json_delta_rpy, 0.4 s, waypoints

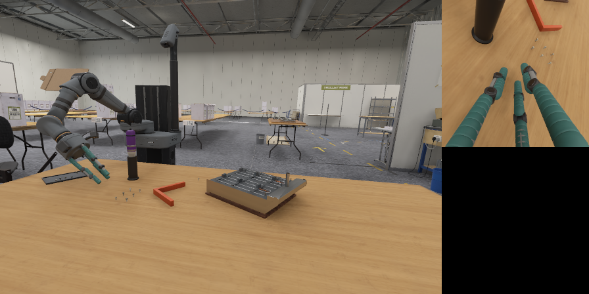R 604 145 801, 1 75 -66, 16 65 74, 34. Base. Camera 1300 749 1086, -96 -18 -19, -19 98 2

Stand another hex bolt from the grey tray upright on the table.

{"arm": {"position": {"x": -20.7, "y": -97.0, "z": 2.2}, "rotation": {"roll": -25.1, "pitch": 3.5, "yaw": -7.6}}}
